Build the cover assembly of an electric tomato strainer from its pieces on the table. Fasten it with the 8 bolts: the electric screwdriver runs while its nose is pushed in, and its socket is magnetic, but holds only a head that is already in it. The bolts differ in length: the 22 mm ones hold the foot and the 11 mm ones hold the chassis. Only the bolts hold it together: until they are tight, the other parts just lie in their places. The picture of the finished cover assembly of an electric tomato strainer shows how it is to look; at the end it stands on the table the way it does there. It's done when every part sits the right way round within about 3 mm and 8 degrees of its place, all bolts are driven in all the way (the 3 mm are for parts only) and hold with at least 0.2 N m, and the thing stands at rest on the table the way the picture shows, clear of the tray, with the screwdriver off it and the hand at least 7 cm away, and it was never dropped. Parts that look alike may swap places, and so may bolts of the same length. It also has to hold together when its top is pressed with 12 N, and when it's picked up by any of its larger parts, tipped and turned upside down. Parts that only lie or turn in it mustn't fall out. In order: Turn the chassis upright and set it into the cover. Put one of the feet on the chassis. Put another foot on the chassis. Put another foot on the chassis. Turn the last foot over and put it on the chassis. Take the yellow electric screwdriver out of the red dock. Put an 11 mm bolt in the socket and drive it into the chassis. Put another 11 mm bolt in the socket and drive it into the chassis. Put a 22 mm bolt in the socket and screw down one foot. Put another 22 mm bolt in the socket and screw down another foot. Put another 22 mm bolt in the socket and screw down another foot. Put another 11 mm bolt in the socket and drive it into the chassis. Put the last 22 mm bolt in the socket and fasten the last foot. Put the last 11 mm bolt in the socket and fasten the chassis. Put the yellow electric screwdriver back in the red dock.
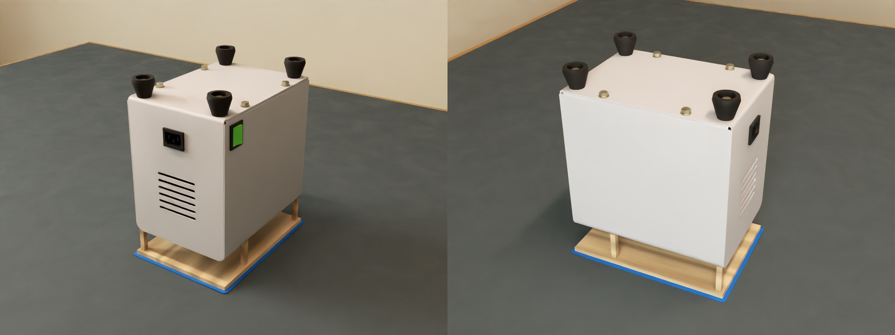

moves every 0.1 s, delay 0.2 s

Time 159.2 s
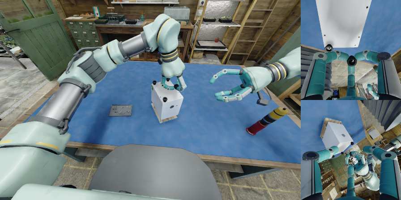C547 R572576325421560507441425470070t500457645i537522645m463521645e642561257 L533586340525597496554490584017t500519632i513493632m486493632e449552326 E505547

R564499494483517468500 L515516503502502512500
R563500495486518468500 L505511502
R563500496488518469500 L500505500501500501500
R564502495490518470500
R566503494492517472500
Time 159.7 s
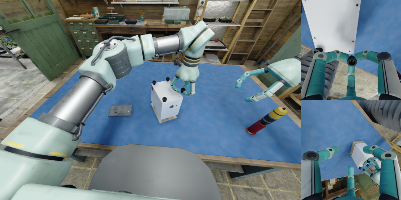C547 R601577322457590505410456505070t500457645i537522645m463521645e642551256 L541593342500600499558501581017t500519632i513493632m486493632e474541321 E505547

R566506493494515475500
R566507493496513478500
R561510493497510482500 L499499499
R553511494498507487500
R541512495499504492500
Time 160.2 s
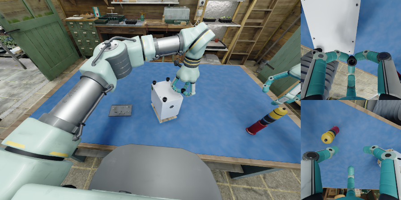C547 R631580320491600501405492530070t500457645i537522645m463521645e642545253 L541593342499600499558501581017t500519632i513493632m486493632e474542321 E505547

R531512496
R521511497
R513508497
R506504498
hold
